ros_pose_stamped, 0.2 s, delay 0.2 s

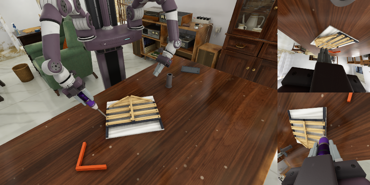R 514 -326 932, 16 40 -90, -12 -90 -42, 35. L 458 120 912, 13 -70 -71, 99 10 8, 2. Base. Camera 1147 -330 1423, -71 33 -63, 46 89 -5
right_pose: {position: {x: 0.5145, y: -0.3261, z: 0.9324}, orientation: {x: -0.973, y: 0.078, z: -0.066, w: 0.209}}
right_gripper: {position: 0.0346}
left_pose: {position: {x: 0.4582, y: 0.1203, z: 0.9115}, orientation: {x: 0.631, y: 0.674, z: -0.229, w: 0.308}}
left_gripper: {position: 0.0018}
base: {forward: 0.0000, left: 0.0000, turn_left: 0.000}

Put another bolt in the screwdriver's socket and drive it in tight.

right_pose: {position: {x: 0.5174, y: -0.2964, z: 0.9838}, orientation: {x: -0.970, y: 0.066, z: -0.070, w: 0.222}}
right_gripper: {position: 0.0000}
left_pose: {position: {x: 0.4579, y: 0.1199, z: 0.9110}, orientation: {x: 0.631, y: 0.674, z: -0.229, w: 0.308}}
left_gripper: {position: 0.0000}
